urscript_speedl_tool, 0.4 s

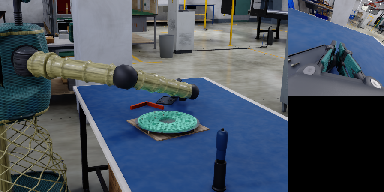R 184 603 2189, -32 27 91, 94 0 34, 10. Base. Camera 646, 0 27 96, 100 0 0

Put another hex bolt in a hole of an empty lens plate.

speedl(in_tool([-0.015, 0.000, 0.001, 0.00, 0.00, 0.00]), a=5)
rq_move(232)
set_base([0.000, 0.000, 0.000])
